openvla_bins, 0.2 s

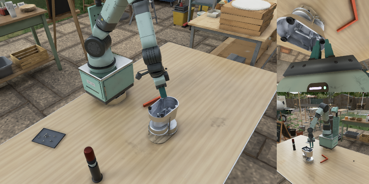R 121 8 1010, 29 74 61, -11 -61 79, 17. Camera 848, -5 -79 -62

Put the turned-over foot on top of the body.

128 128 128 128 130 130 1
